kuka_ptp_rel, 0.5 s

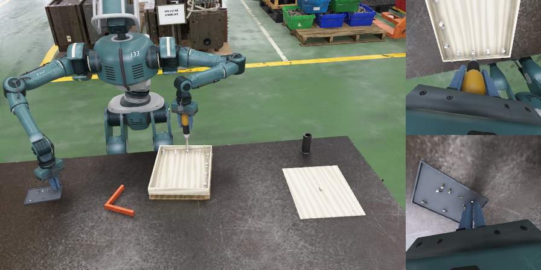R joints 89 47 -125 84 -86 55 165, 484 -316 21, 0 0 -100, -78 62 0, 6. L joints 75 75 -82 136 -97 89 37, 308 269 174, 0 0 -100, -42 -91 1, 36. Torso joints 399. Base. Camera 1708 281 1035, -84 4 -55, 7 100 -4

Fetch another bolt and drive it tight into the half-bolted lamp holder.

R: PTP_REL {A1 -0.66, A2 -0.51, A3 0.00, A4 -0.69, A5 -0.14, A6 -0.52, A7 0.12}
R: GRIP(0.0)
L: PTP_REL {A1 -0.42, A2 -0.26, A3 -0.28, A4 -0.37, A5 -0.53, A6 -0.34, A7 -0.09}
L: GRIP(0.2)
